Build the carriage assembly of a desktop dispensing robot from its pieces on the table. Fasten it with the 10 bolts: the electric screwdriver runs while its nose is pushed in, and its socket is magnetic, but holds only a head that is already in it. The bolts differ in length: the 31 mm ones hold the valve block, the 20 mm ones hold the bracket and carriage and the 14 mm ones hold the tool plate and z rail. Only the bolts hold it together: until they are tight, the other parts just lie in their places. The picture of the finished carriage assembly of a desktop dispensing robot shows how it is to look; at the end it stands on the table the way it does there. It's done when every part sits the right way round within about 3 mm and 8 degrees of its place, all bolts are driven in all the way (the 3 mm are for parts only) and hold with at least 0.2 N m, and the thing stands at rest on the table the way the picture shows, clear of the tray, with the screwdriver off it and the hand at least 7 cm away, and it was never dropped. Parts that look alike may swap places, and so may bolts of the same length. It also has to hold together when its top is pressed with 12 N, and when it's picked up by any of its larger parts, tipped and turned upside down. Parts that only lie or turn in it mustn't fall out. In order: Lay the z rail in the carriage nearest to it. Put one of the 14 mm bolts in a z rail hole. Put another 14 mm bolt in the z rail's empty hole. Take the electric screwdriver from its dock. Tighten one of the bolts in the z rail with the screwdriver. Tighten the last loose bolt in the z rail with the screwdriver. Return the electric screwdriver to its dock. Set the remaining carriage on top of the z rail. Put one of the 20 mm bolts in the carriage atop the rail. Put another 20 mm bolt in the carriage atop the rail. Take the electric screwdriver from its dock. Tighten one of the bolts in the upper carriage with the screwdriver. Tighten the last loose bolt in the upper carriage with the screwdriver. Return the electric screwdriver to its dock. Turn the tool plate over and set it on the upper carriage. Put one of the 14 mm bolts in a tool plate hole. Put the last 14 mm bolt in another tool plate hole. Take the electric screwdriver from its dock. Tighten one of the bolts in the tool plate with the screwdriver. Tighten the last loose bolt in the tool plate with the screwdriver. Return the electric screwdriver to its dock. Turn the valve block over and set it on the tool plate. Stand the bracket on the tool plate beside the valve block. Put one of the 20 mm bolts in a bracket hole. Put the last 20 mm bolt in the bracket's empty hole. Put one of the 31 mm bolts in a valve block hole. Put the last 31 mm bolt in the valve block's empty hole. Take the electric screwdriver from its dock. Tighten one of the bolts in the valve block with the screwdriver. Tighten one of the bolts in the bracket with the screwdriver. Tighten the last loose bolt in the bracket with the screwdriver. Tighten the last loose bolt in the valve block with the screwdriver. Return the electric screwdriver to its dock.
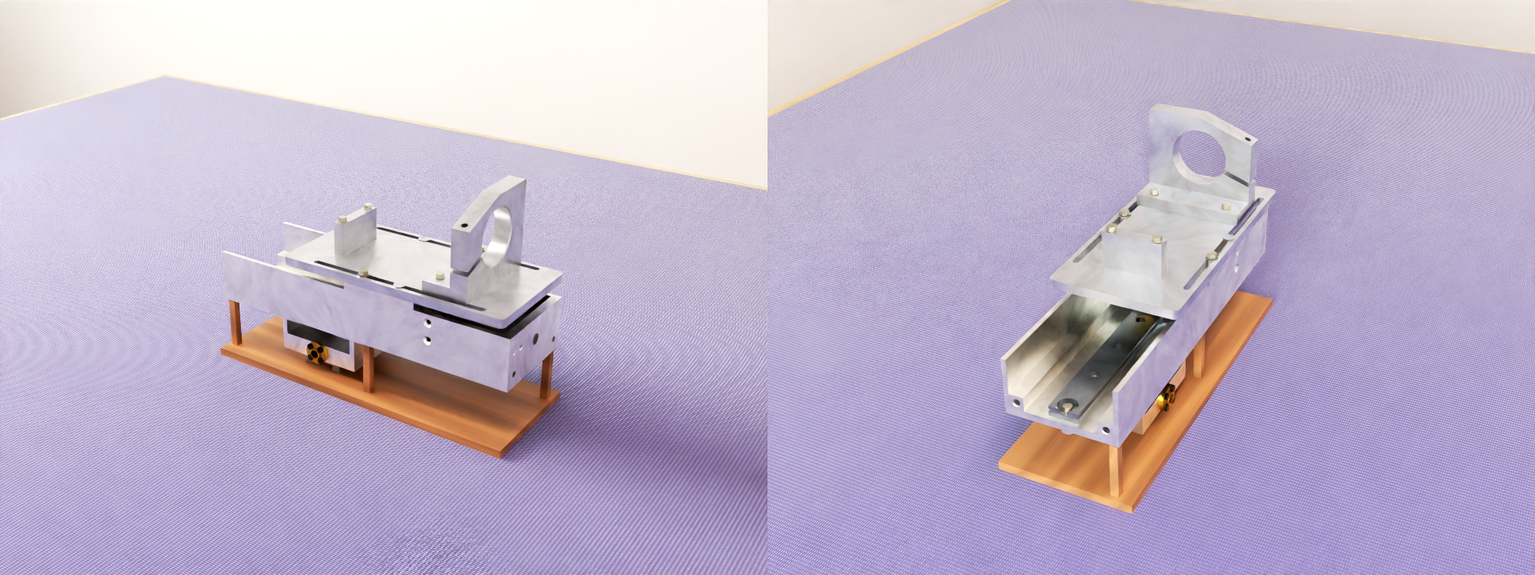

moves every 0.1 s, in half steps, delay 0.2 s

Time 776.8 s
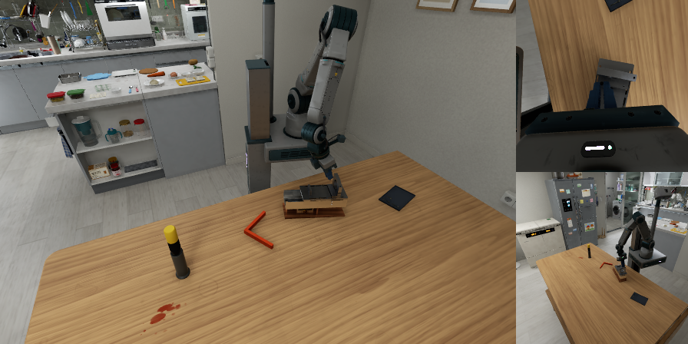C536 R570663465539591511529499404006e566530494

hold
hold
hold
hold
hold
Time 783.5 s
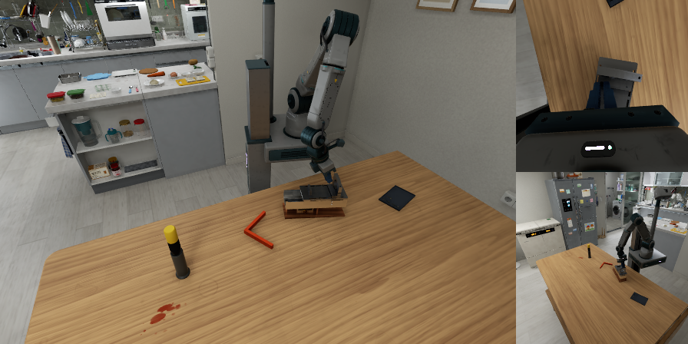C536 R571668466539591511529499404006e567533490

hold
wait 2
Re558514499
hold
hold
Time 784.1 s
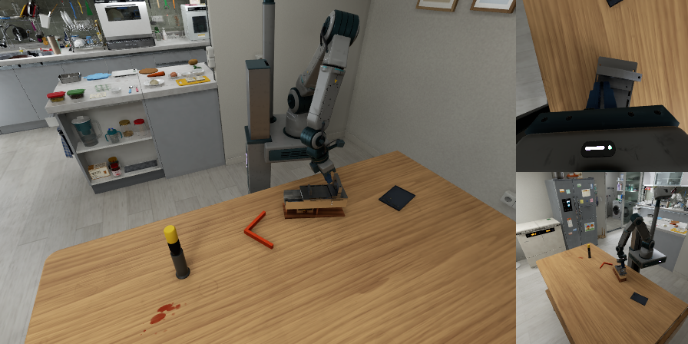C536 R570668465539591511529499404006e567533490

hold
hold
hold
hold
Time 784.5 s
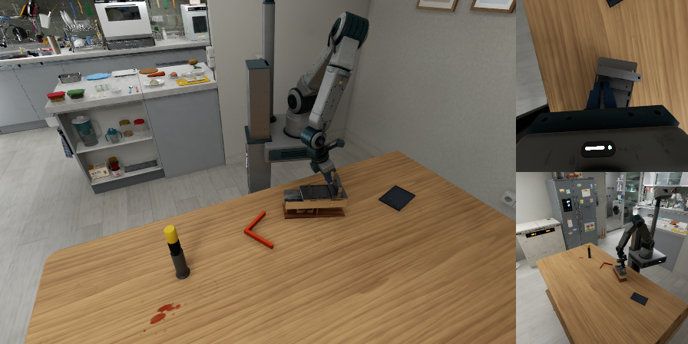C536 R571668465539591511529499404006e574535490

hold
hold
hold
hold
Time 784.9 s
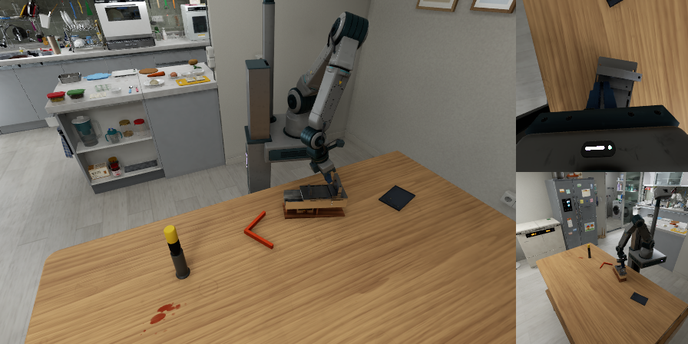C536 R570668465539591511529499404006e574535490

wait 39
R500504500
R500506500
hold
hold
hold
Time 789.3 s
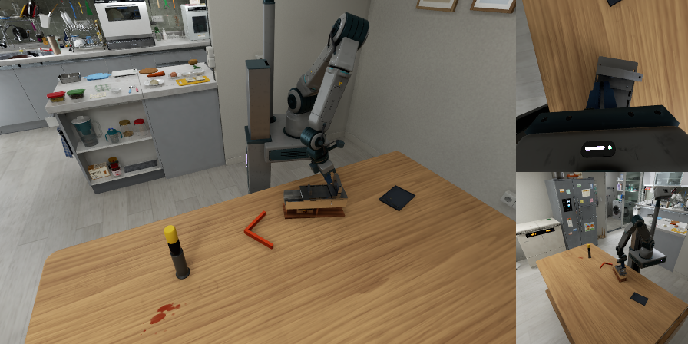C536 R570669465539591511529499404006e574536489

R502500499
R502500501
R501500502
R497500503
R496500499
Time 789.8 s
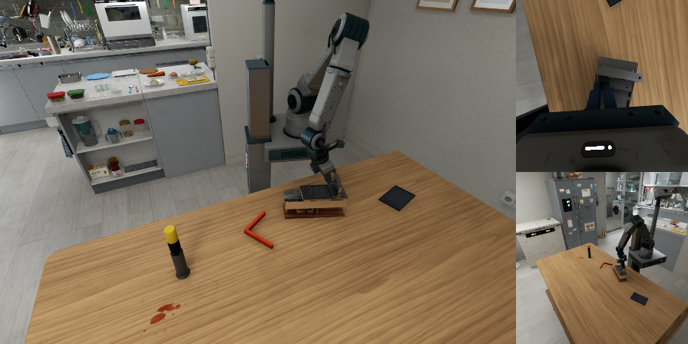C536 R571669465539591511529499404006e574536489

hold
R499502496
R501500498
R504500499
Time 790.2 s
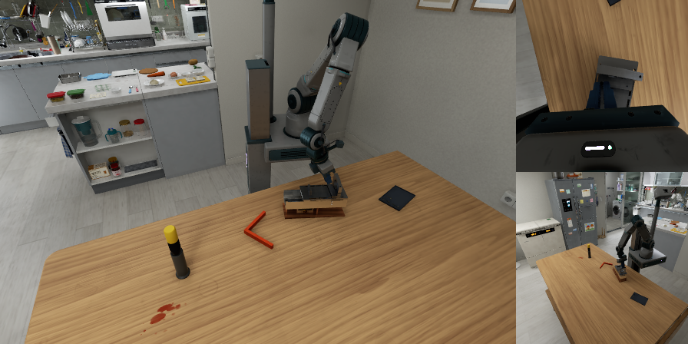C536 R570669465539591511529499404006e574536489

hold
R503502503
R501500502
R499500502
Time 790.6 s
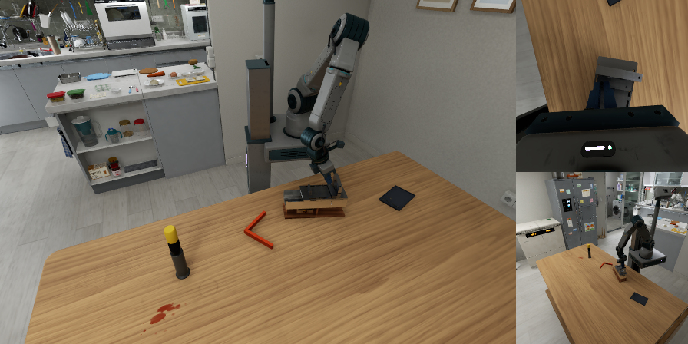C536 R571669465539591511529499404006e574536489

hold
R498500499
hold
hold
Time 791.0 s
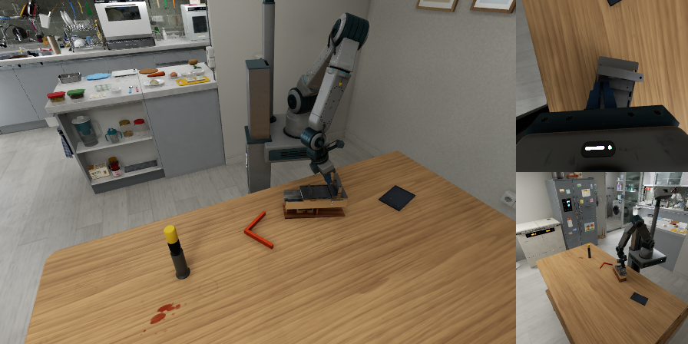C536 R570669465539591511529499404006e574536489

hold
hold
Re525510501
hold
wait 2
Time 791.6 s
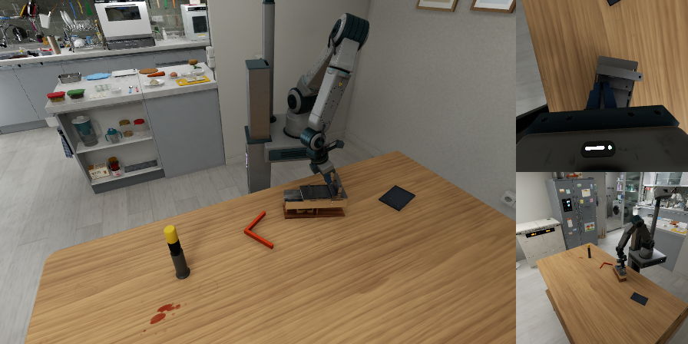C536 R570669465539591511529499404006e576537489

hold
hold
hold
hold
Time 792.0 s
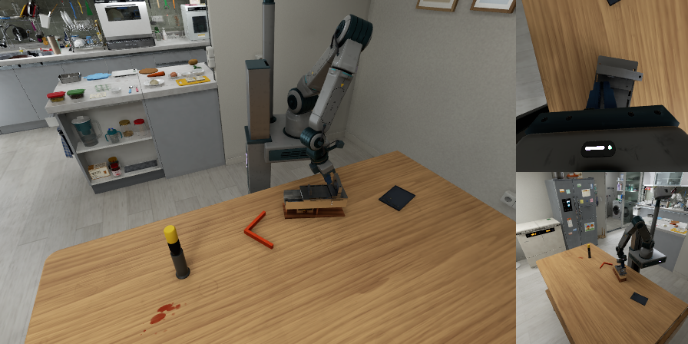C536 R570669465539591511529499404006e577537489

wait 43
R500502500
hold
R500504500
hold
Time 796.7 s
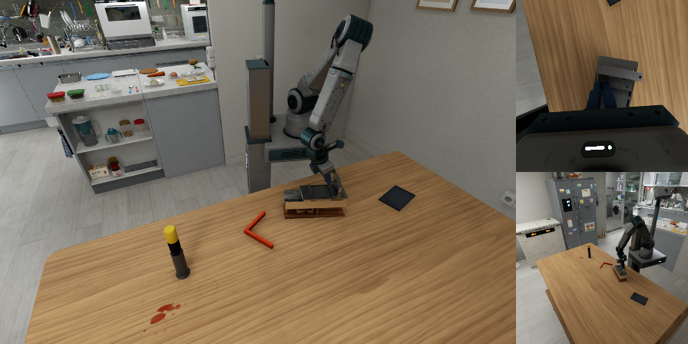C536 R570669465539591511529499404006e577537489

hold
R500502500
hold
R500504500
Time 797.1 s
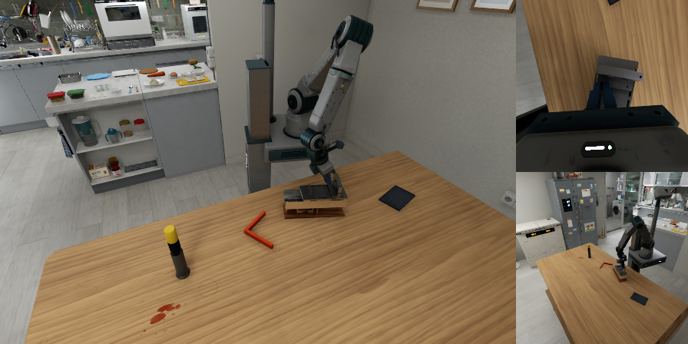C536 R570670465539591511529499404006e578538488

hold
R500504500
hold
R500502500
R501502502
hold
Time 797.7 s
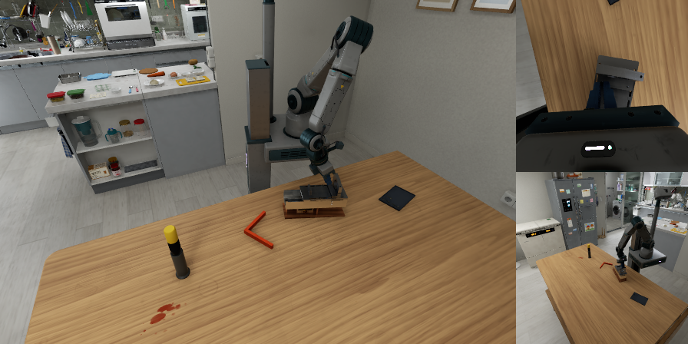C536 R570670465540591511529499404006e577538487

R502502499
hold
hold
R499502498
hold
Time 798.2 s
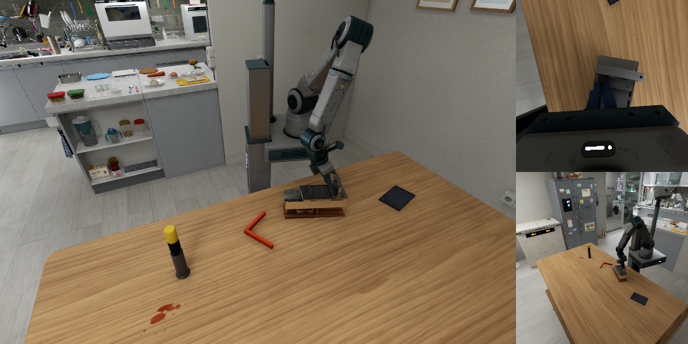C536 R570670465539591511529499404006e578538488

hold
R500502500
R500504500
hold
R498502501
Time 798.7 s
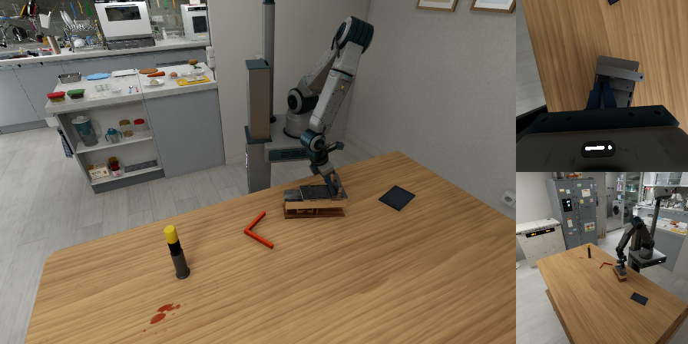C536 R570671465539591511529499404006e578538487

R498502501
R500504500
R500504500
hold
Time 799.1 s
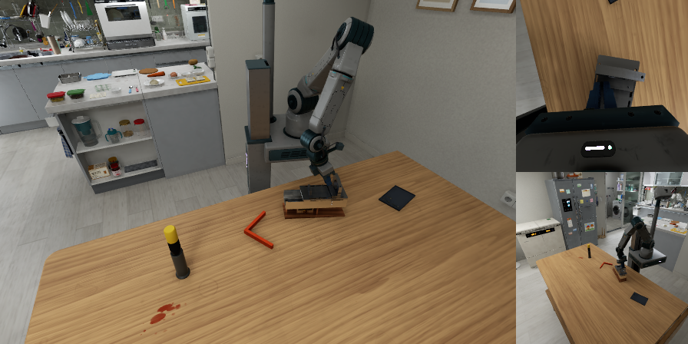C536 R570671465539591511529499404006e578539487

R500502500
R500502500
R500504500
hold
